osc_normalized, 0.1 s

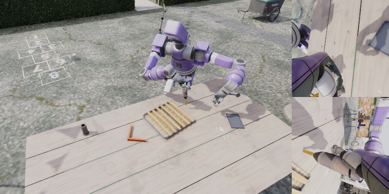R 498 200 196, 60 55 -58, -71 69 -9, 0, tips 71 93 79, 21 37 84, 5 38 73, -12 43 47. L 445 412 96, 51 -25 -82, 85 25 46, 0, tips 18 -41 106, 19 -54 107, 7 -43 67, -10 -41 60. Base. Camera 1595 383 1063, -69 -33 -64, -43 90 -1

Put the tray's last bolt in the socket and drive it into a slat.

[0.000, 0.009, -0.044, 0.000, 0.000, 0.000, 1.00, 0.000, 0.000, 0.000, 0.000, 0.000, 0.000, 0.000, 0.000, 0.000, 0.000, 0.000, 0.000, -0.022, -0.132, -0.015, -0.155, 0.025, 0.017, 1.00, 0.000, 0.000, 0.000, 0.000, 0.000, 0.000, 0.000, 0.000, 0.000, 0.000, 0.000, 0.000, 0.000, 0.000, 0.000]
